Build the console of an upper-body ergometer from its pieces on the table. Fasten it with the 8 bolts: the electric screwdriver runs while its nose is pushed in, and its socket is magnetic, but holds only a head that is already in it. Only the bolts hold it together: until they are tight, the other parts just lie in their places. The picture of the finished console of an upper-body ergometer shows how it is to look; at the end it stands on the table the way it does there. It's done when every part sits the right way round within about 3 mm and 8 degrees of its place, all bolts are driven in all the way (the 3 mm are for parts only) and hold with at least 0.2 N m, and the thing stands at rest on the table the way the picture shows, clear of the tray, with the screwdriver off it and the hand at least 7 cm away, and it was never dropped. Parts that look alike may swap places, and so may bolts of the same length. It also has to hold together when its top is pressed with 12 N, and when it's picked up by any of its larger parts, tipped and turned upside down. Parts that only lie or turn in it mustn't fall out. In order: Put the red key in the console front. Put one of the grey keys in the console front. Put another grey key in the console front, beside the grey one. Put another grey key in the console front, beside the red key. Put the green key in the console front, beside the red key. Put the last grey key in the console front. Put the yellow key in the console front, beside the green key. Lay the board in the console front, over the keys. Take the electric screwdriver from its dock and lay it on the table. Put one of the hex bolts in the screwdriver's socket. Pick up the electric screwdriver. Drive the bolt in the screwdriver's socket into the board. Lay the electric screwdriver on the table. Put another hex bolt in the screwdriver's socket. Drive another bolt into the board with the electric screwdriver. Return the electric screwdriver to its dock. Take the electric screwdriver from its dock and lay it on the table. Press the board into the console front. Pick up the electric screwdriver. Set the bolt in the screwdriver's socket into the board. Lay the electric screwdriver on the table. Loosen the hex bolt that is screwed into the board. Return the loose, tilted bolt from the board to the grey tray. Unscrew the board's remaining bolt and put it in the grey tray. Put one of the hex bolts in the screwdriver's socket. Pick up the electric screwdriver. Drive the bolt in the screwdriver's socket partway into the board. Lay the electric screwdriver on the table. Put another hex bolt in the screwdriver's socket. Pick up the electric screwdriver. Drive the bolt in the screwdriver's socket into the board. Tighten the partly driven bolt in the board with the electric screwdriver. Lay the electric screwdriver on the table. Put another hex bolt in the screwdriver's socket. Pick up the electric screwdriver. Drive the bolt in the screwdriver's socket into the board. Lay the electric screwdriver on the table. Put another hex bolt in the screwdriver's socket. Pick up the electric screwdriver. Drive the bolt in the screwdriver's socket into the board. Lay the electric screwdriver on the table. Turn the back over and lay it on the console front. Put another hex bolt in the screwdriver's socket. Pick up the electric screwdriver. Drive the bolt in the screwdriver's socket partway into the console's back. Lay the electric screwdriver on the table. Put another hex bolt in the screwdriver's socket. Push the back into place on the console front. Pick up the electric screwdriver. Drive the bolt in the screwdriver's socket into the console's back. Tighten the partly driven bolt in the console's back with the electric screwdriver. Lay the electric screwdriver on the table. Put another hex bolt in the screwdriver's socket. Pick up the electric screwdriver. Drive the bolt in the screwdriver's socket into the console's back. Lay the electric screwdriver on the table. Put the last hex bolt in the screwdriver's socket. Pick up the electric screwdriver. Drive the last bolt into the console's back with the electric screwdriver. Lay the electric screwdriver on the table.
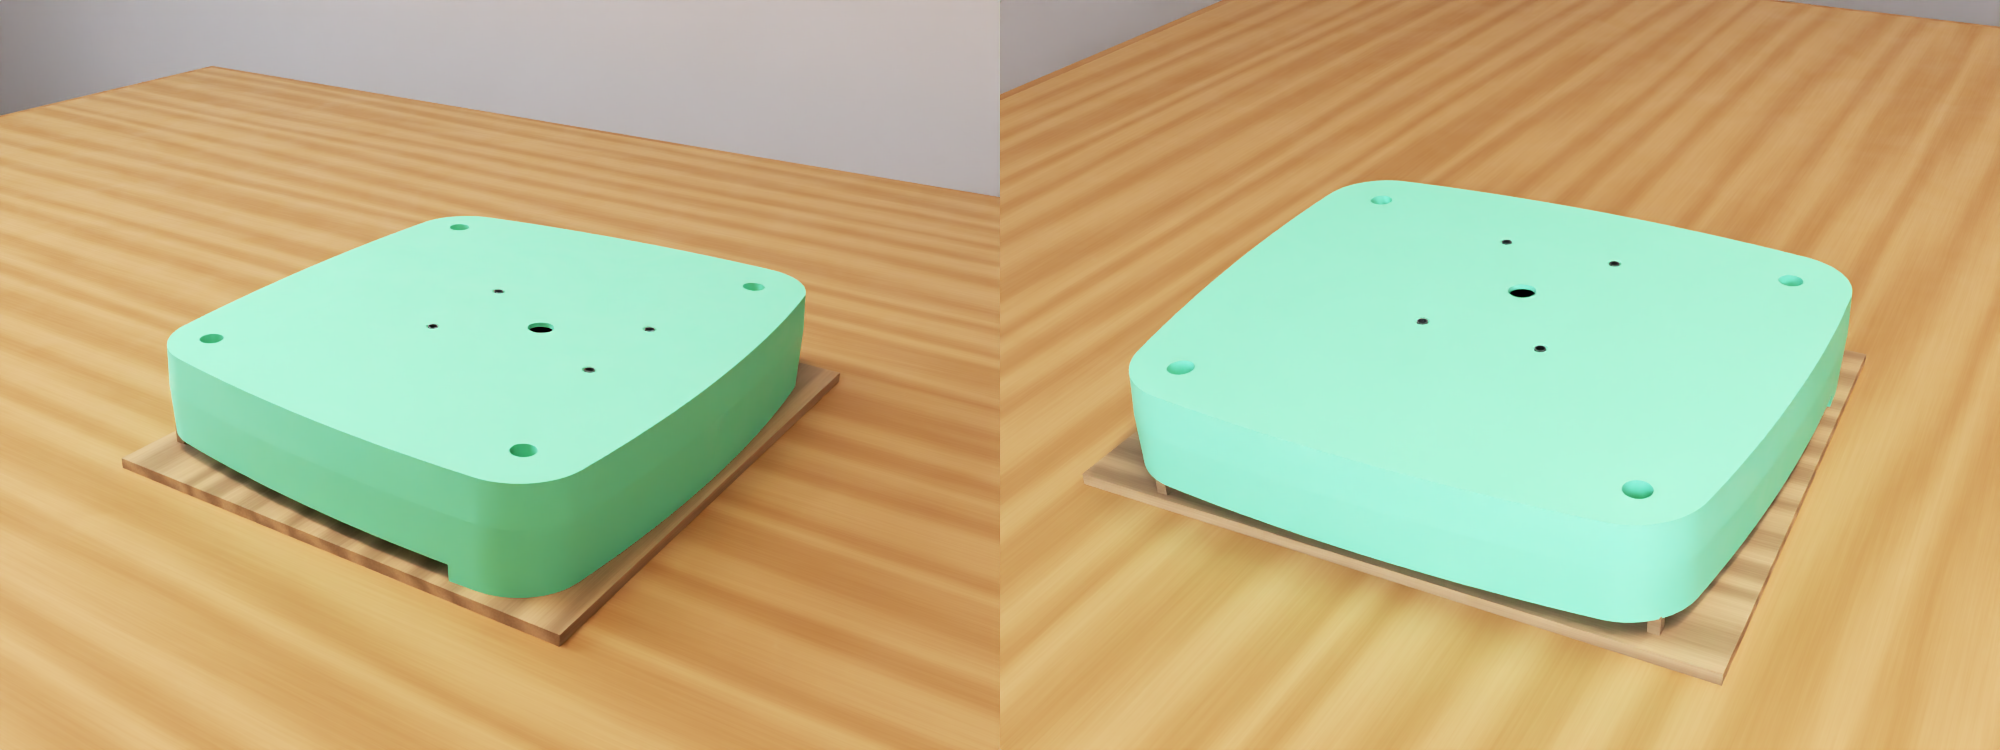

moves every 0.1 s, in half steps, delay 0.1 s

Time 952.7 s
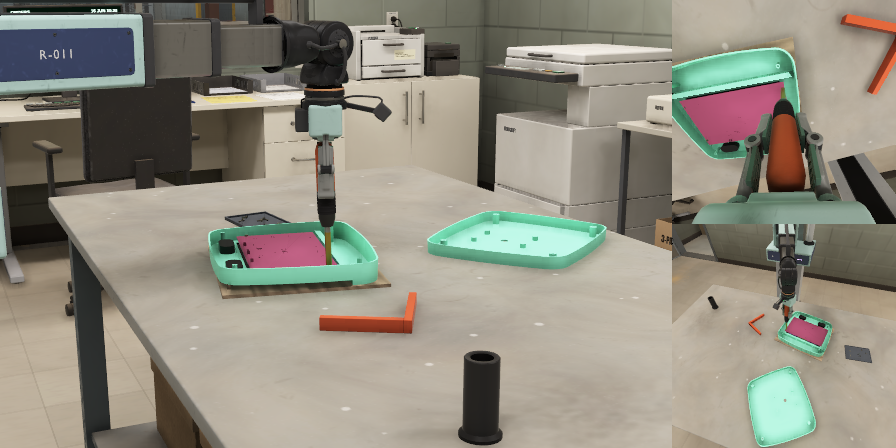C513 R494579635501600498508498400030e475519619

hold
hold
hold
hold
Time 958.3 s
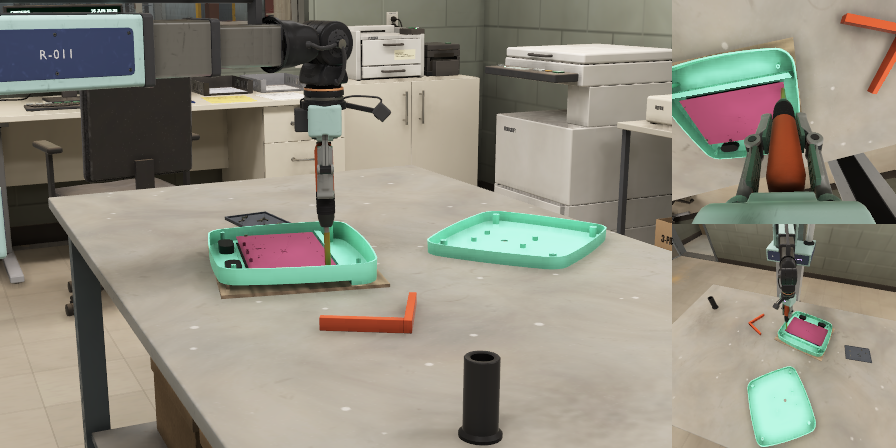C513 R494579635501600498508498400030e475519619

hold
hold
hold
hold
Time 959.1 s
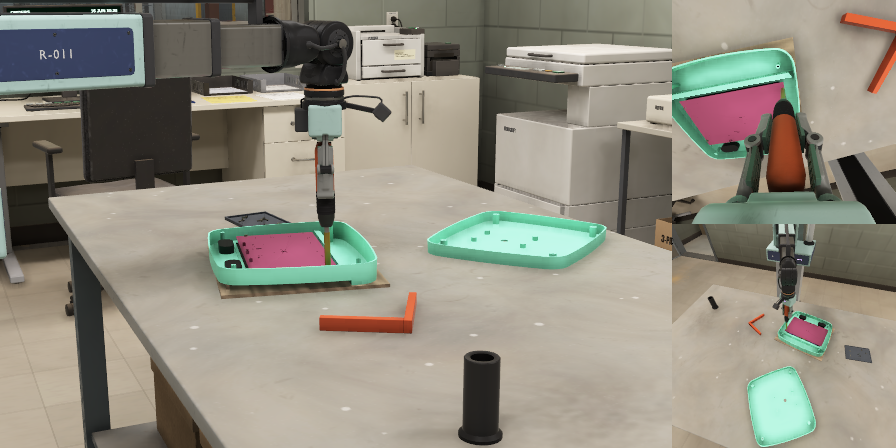C513 R494579635500600498507498400030e475519619

R510522509491516506500
R510524509491518506500
R511522511491520506500
R513522510491522506500
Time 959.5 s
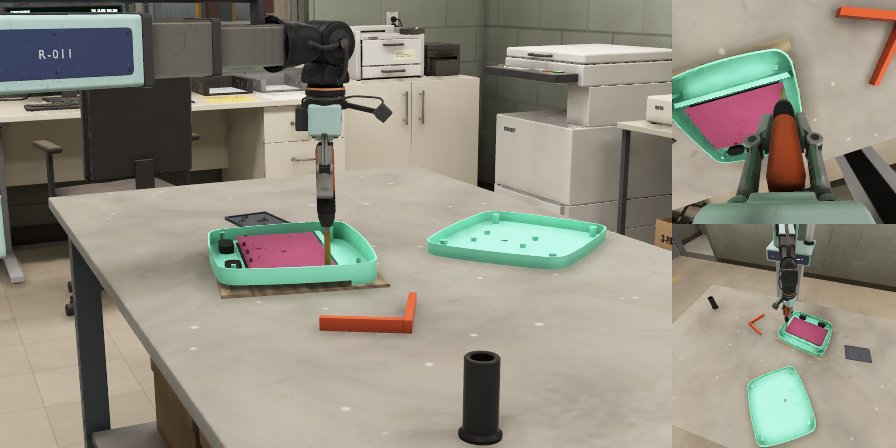C513 R494579636499600496498496400030e476520621

R513524512490522506500
R513524512490522506500
R514524514490524506500
R514522514490524506500
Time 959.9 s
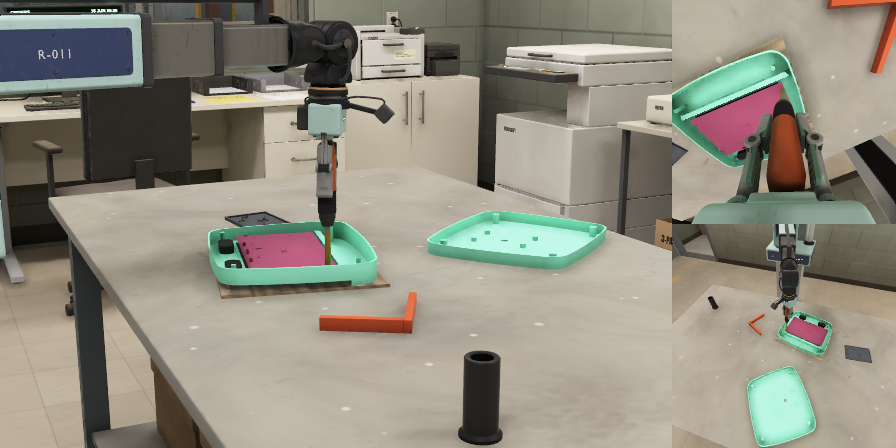C513 R495579636498600495487495401030e477520623

R515524516488522507500
R517524517488520507500
R516524519488520507500
R516524519486520508500
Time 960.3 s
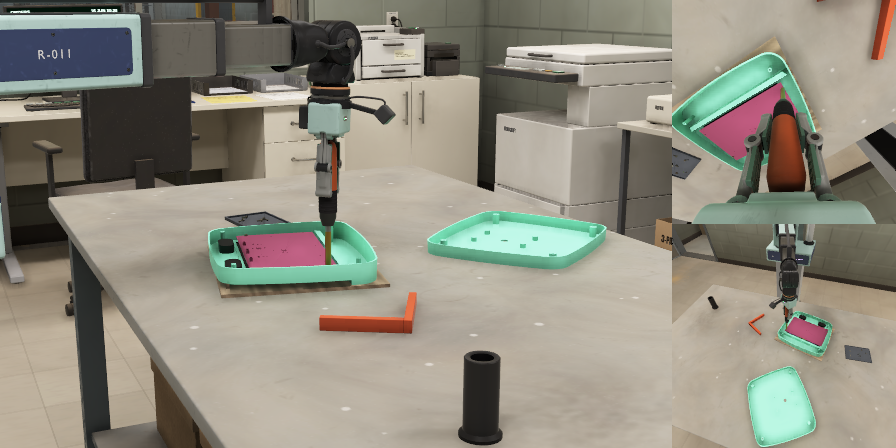C513 R495579636496600494473493404030e479520624

R516526519485518506500
R516526519488514507500
R515522516490510506500
R515524516490506506500
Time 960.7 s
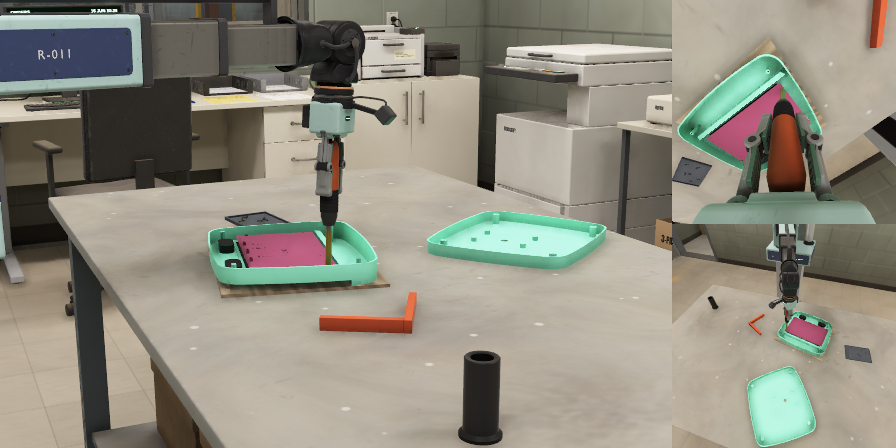C513 R496579637494599492463490408030e480520626

hold
hold
hold
hold
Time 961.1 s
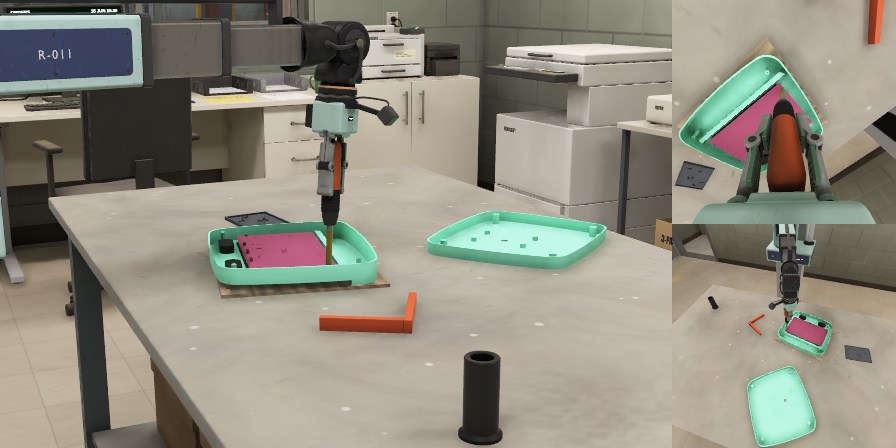C513 R496579638493599490461487409030e481520628

hold
hold
hold
hold
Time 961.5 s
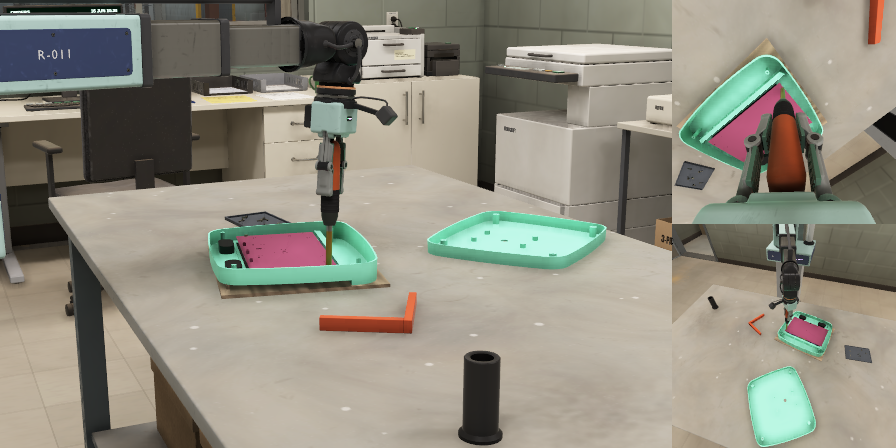C513 R496579638493599490461488409030e481520627

hold
hold
hold
hold
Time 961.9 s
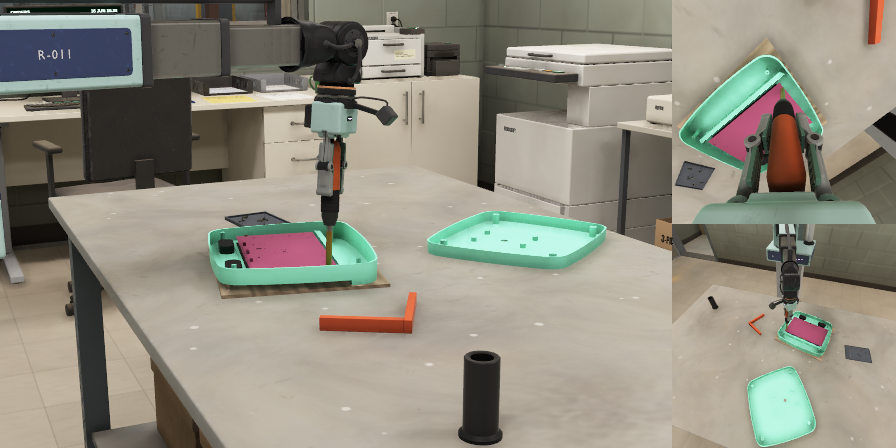C513 R496579638493599490461488409030e481520627

hold
hold
hold
hold
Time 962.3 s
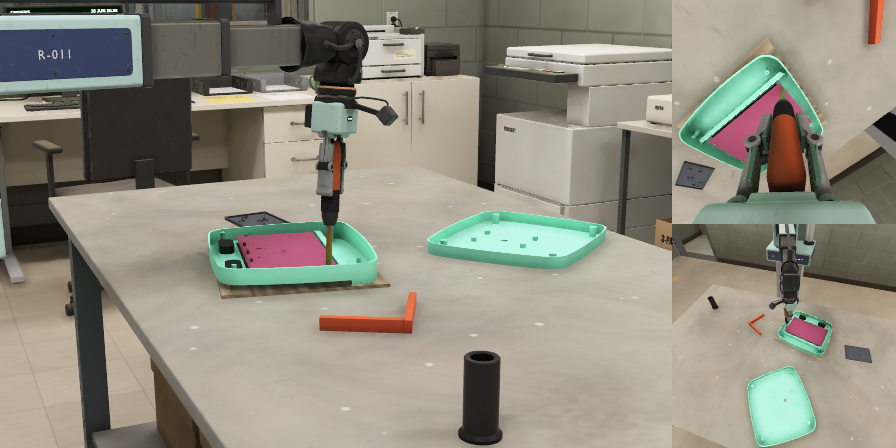C513 R497579638492599490461488409030e482520628

hold
hold
hold
hold
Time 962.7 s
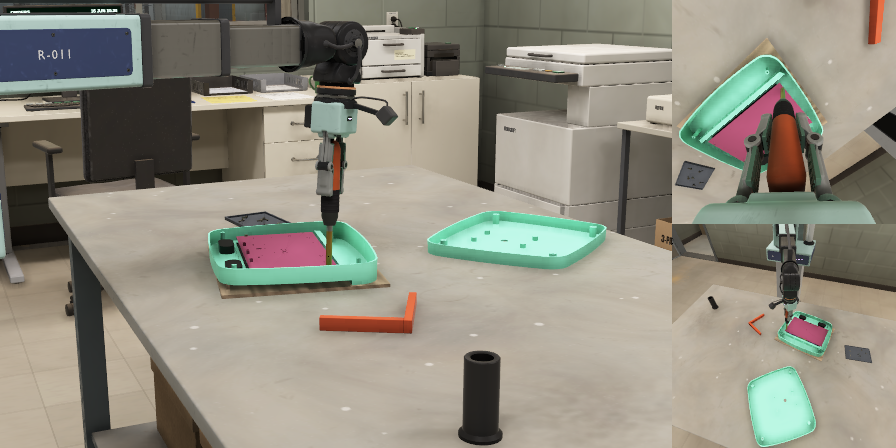C513 R496579638493599490461488409030e481520627

hold
hold
hold
hold
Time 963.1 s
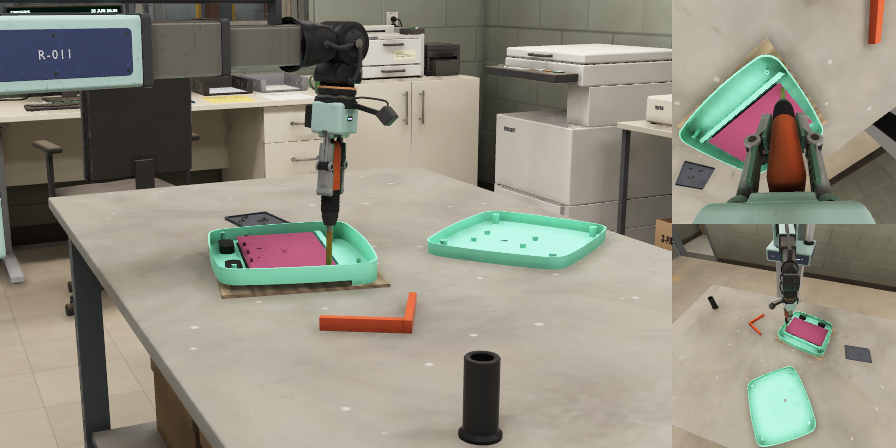C513 R497579638493599490461488409030e481520627

hold
hold
hold
hold
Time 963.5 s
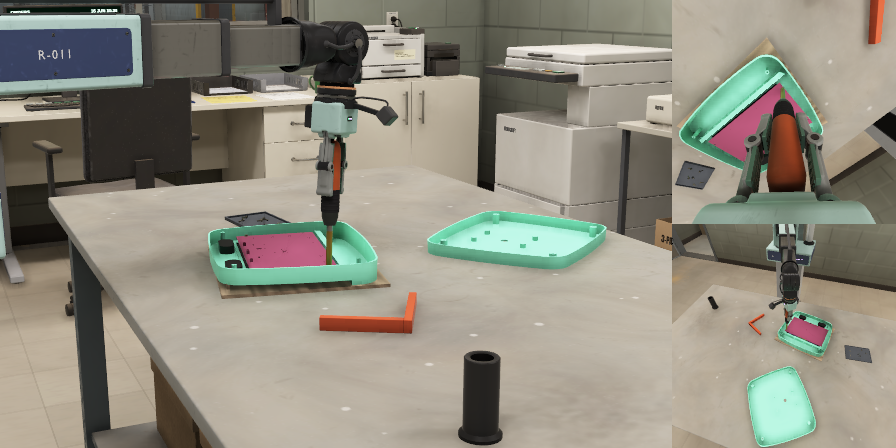C513 R496579638493599490461488409030e481520627

hold
hold
hold
hold
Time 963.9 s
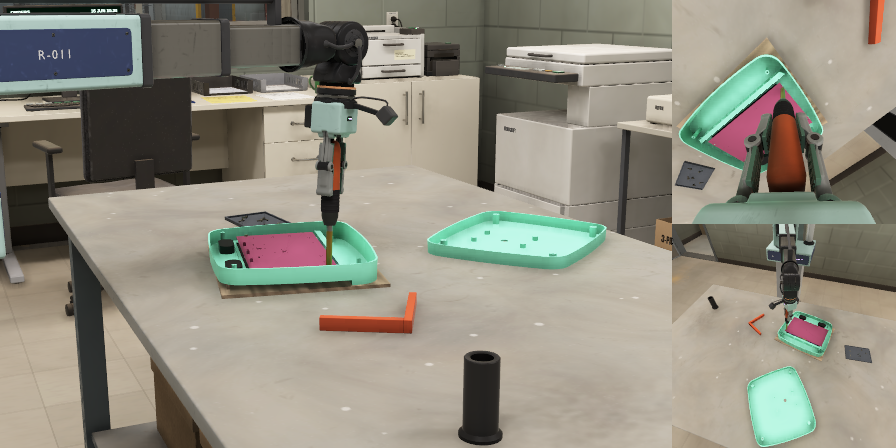C513 R496579638493599490461488409030e481520627

hold
hold
hold
hold
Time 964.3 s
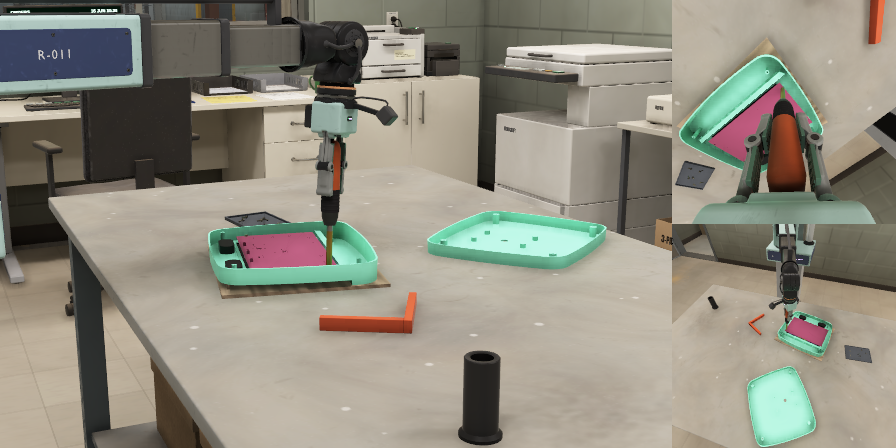C513 R496579638493599490461488409030e481520627

hold
hold
hold
hold
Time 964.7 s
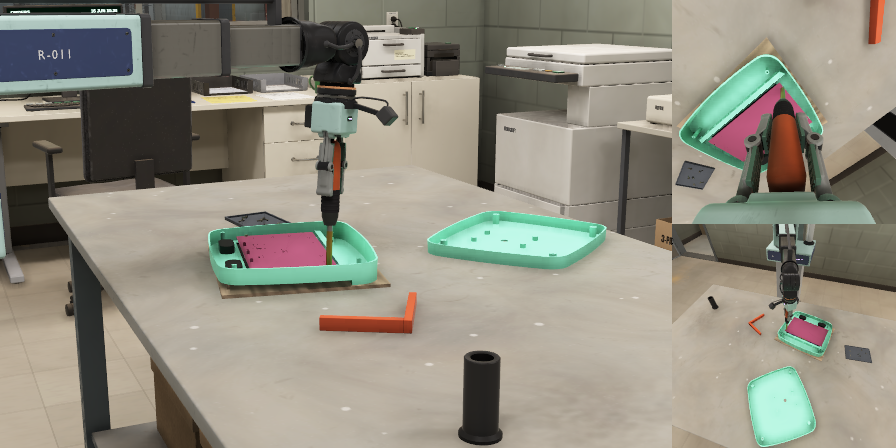C513 R496579638493599490461488409030e481520627

R511524511
R511524513493500503500
R511526513491500504500
R512526515
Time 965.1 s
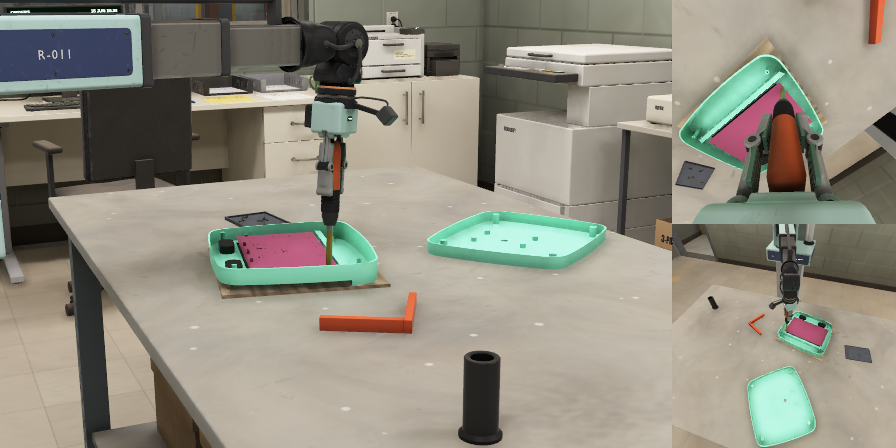C513 R496579638493599490461488409030e481520628

R514524514490500506500
R515526516
R515526516490500506500
R513526516487500505500
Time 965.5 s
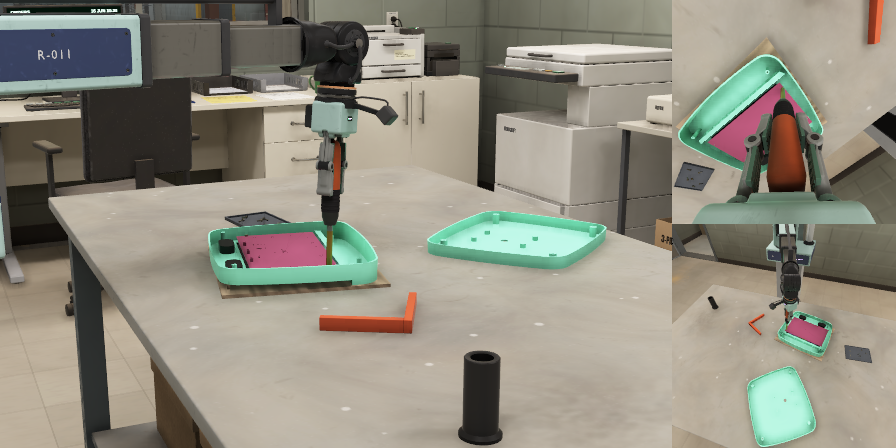C513 R497579638492599489461487409030e482520629

R515526516
R515526516488500507500
R513524516
R514526518486500508500
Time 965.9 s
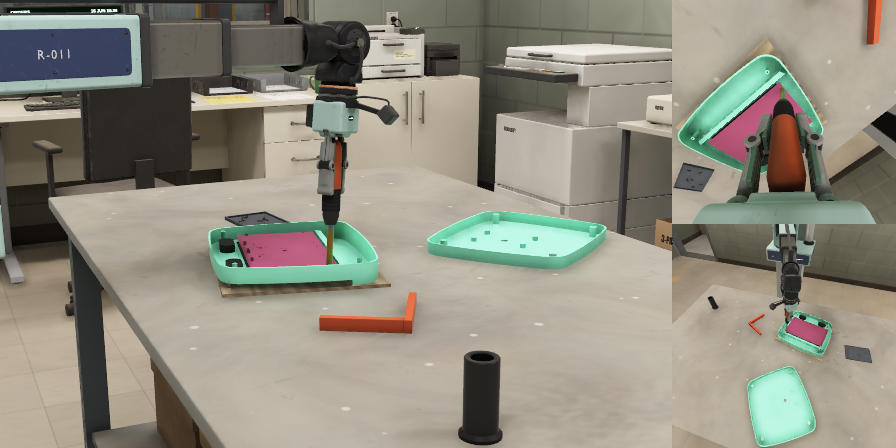C513 R497579639492599488461486409030e482520630

hold
R514526518
R513528516486500508500
R511528517
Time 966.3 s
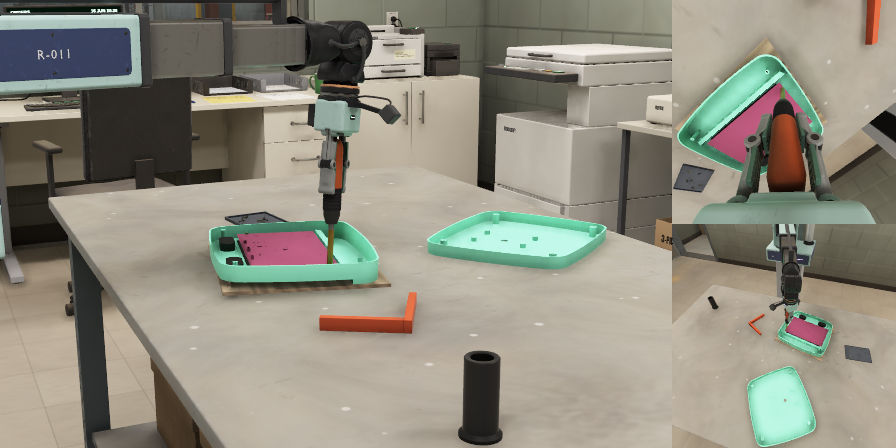C513 R497579639491599487461484409030e483520631

R511526517
hold
hold
R510526515
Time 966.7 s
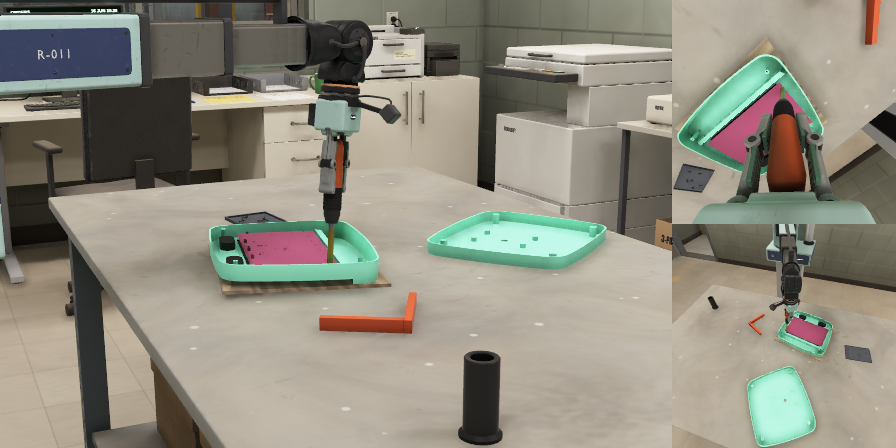C513 R497579639491599486461484409030e483520631

hold
hold
hold
hold
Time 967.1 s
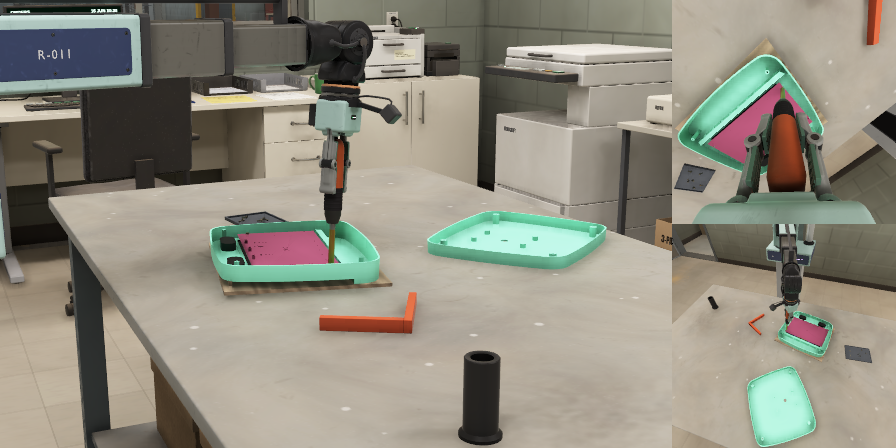C513 R498579640492599487461485409030e483520631

hold
hold
hold
hold
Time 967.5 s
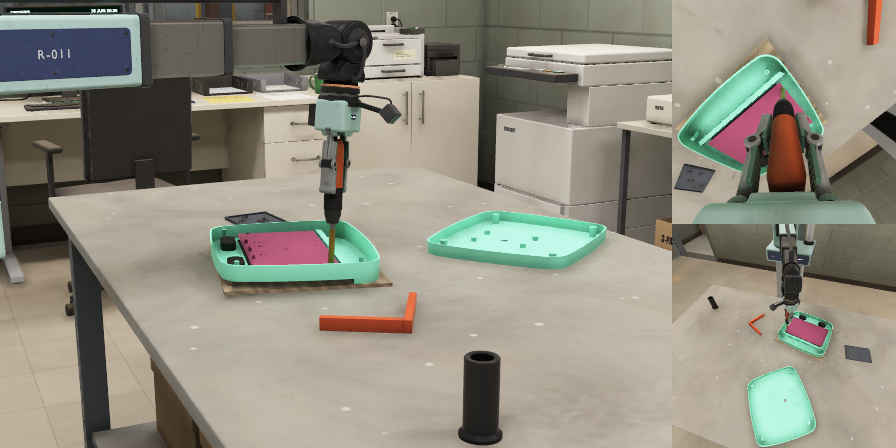C513 R498579640492599487461485409030e483520631

hold
hold
hold
hold
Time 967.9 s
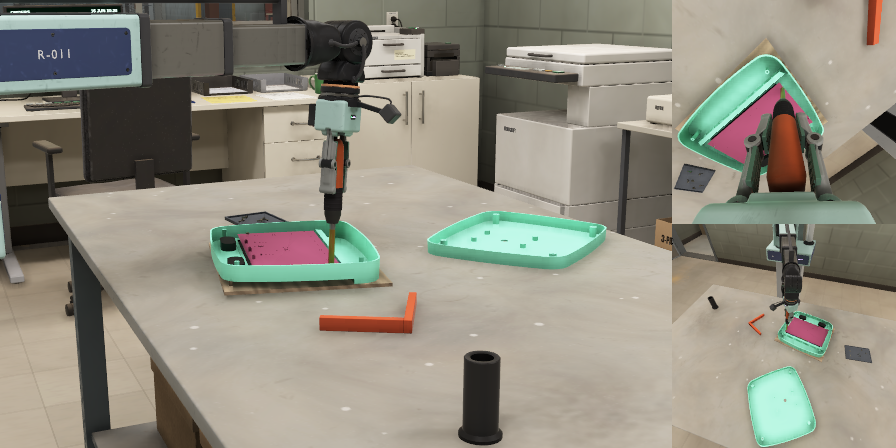C513 R498579640492599487461485409030e483520631

hold
hold
hold
hold
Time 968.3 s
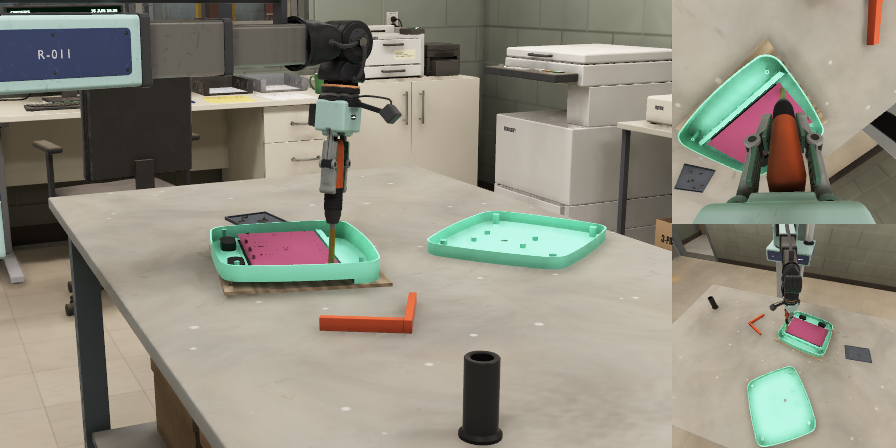C513 R498579640492599487461485409030e483520631

hold
hold
hold
hold
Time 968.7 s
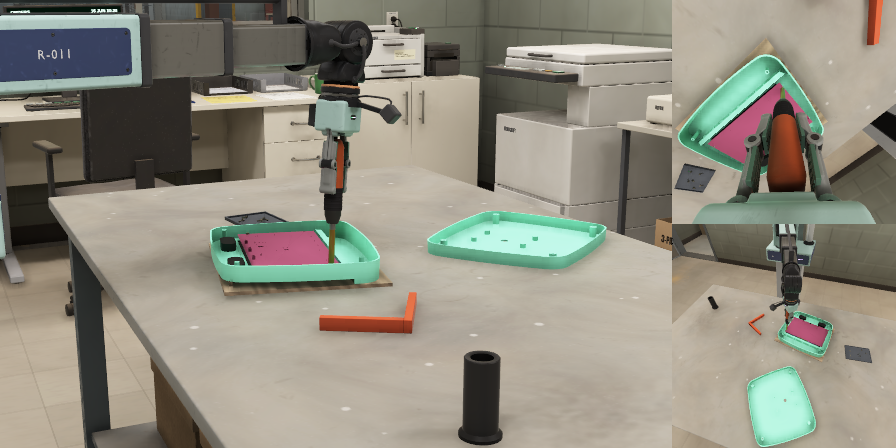C513 R498579640492599487461485409030e483520631

hold
hold
hold
hold
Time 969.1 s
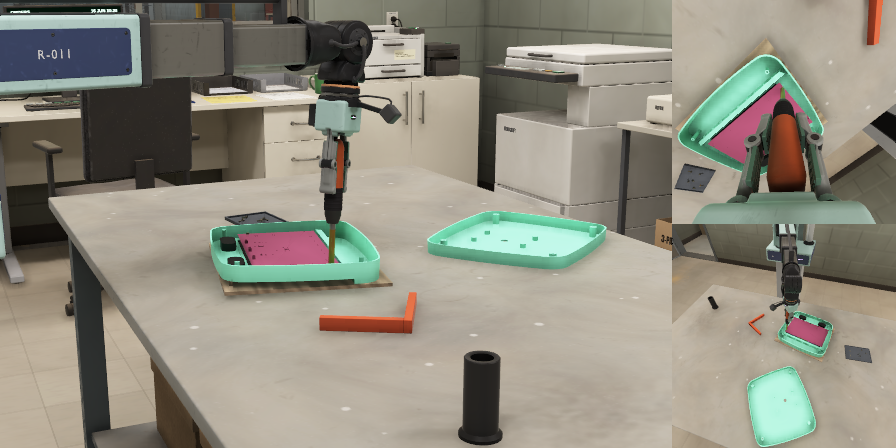C513 R498579640492599487461485409030e483520631

hold
hold
hold
hold
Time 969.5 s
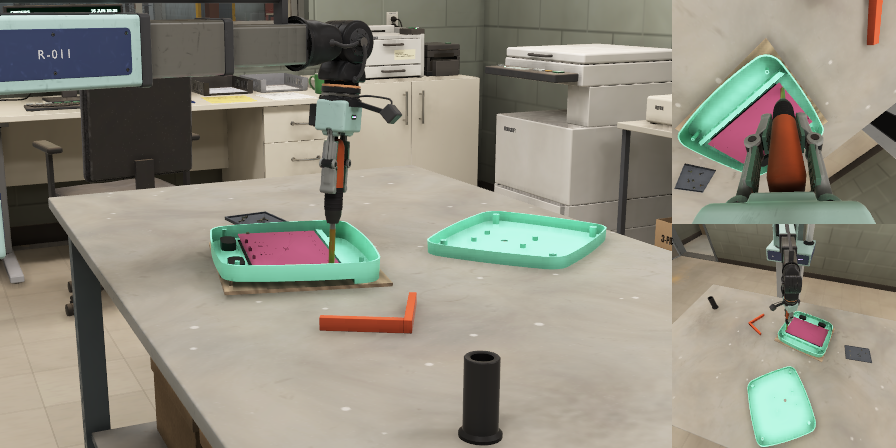C513 R498579640492599487461485409030e483520631

hold
hold
hold
hold
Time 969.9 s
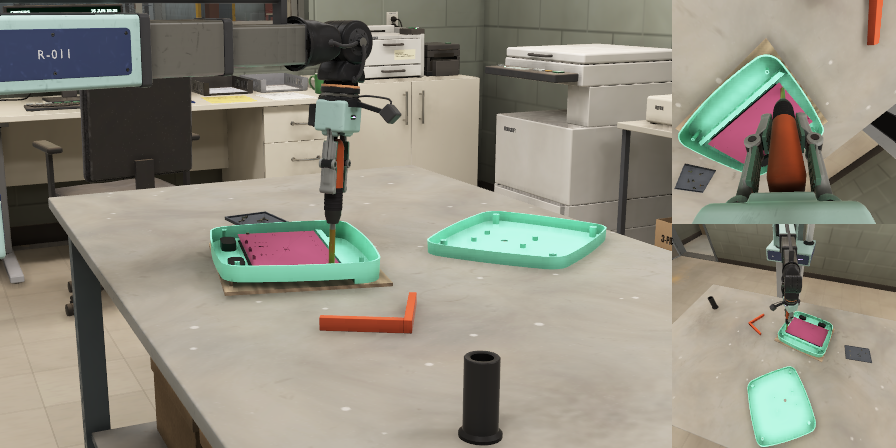C513 R498579640492599487461485409030e483520631

hold
hold
hold
hold
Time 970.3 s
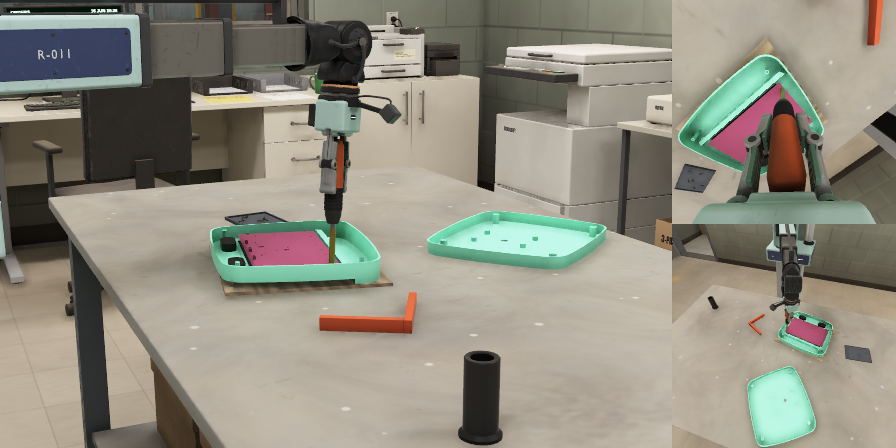C513 R498579640492599487461485409030e483520631

hold
hold
hold
R506522510486500508500
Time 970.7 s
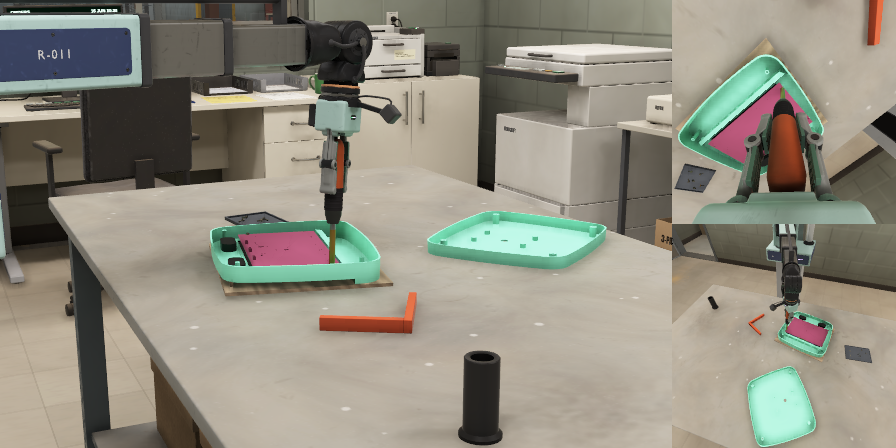C513 R498579640492599487461485409030e483520631

R506516509488498507500
R506512509490496506500
R504512505493492505500
R503510503494490502500
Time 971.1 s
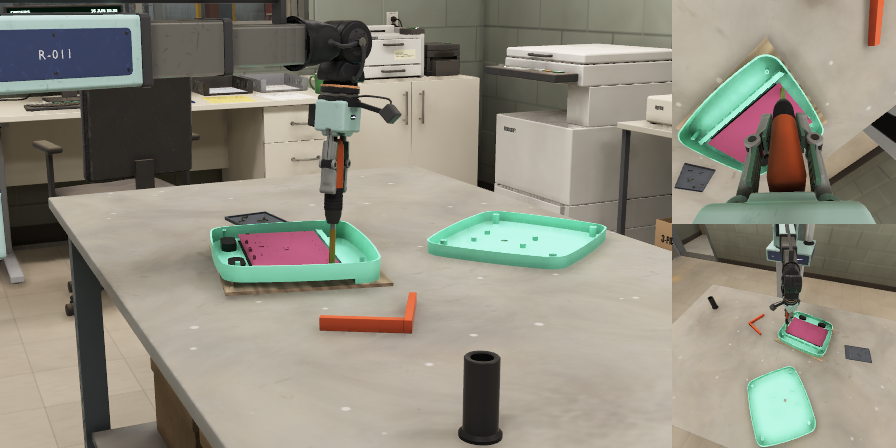C513 R498579640492599488462486409030e483520630

R503510503496490501500
R503508501498490501500
R504508500500488500500
R504508499502488499500
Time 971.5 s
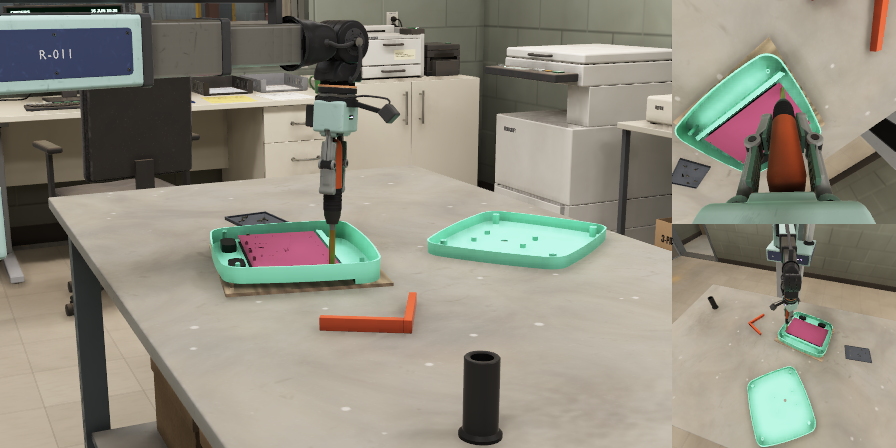C513 R497579639494599490466488407030e481520628

R503508497504488499500
R501506497505488496500
R501506497506488493500
R501506497506488493500
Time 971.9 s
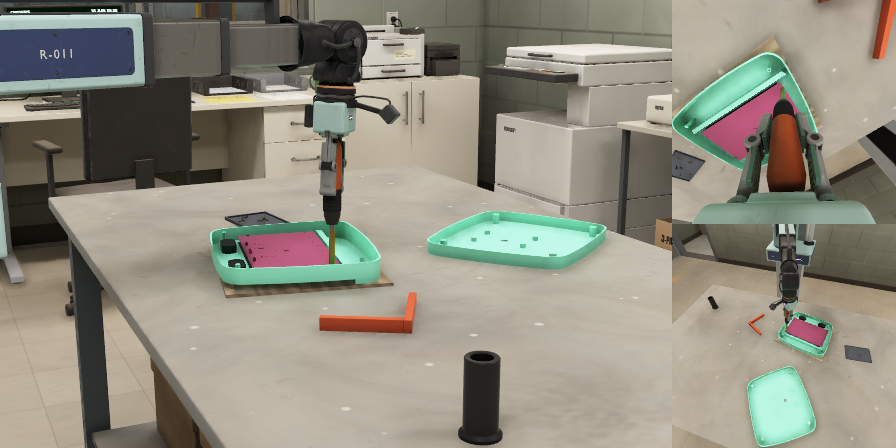C513 R497579638496600493473492404030e480519625

R504508499507490495500
R502508499506492498500
R502506499504492499500
R503506501504494499500
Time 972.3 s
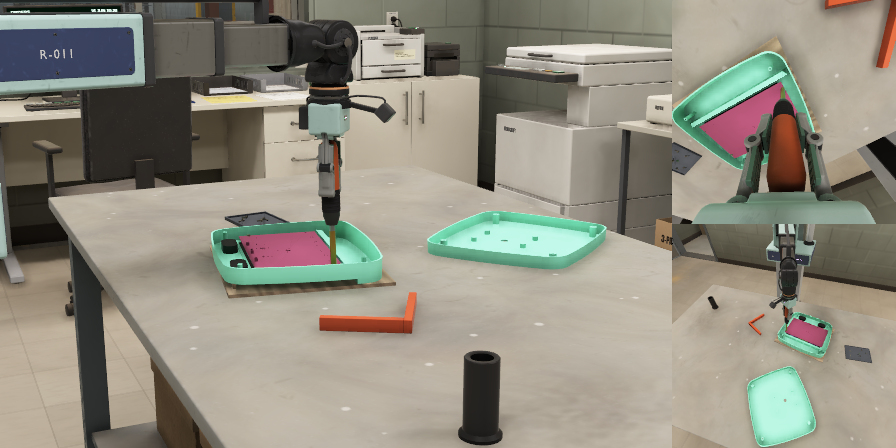C513 R496579637500600498479498402030e477519621

hold
R503508503
hold
hold
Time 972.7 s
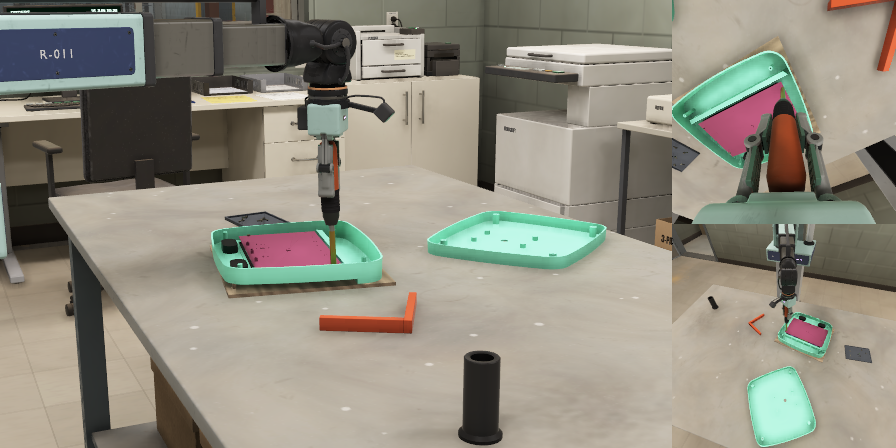C513 R496579636501600499481499402030e476519620

R503506503
hold
hold
hold
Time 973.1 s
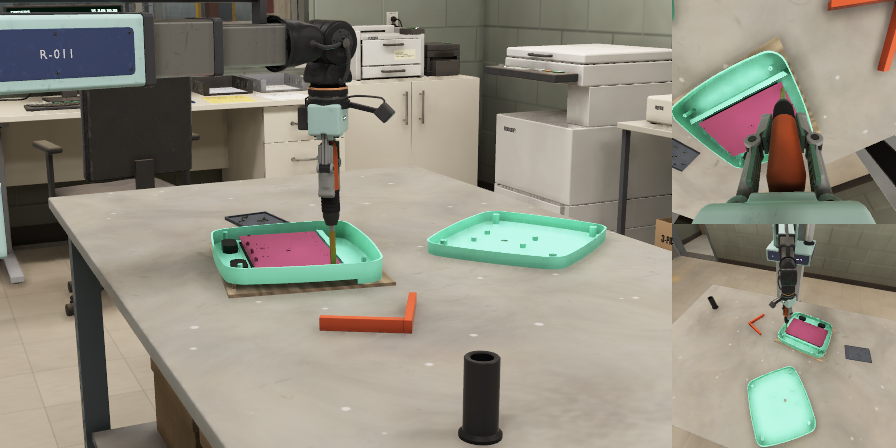C513 R496579636501600499481499402030e476519620

hold
hold
hold
hold
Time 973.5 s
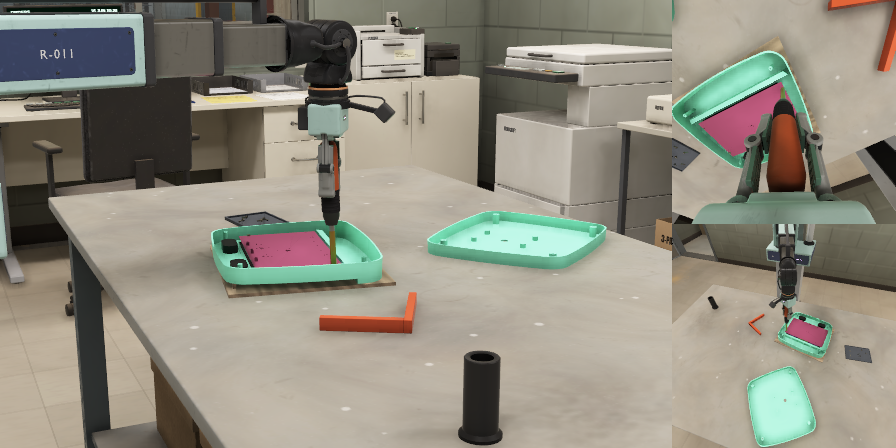C513 R496579636500600499481499402030e476519620

hold
hold
hold
hold
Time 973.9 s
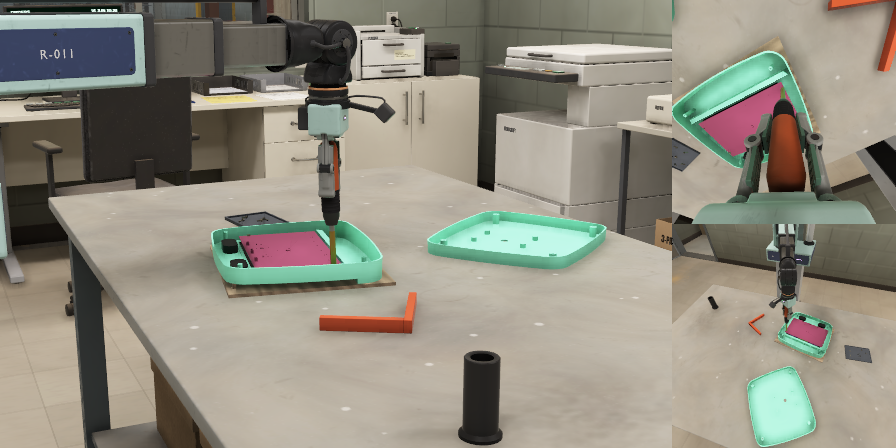C513 R496579636501600499481499402030e476519620

hold
hold
hold
hold
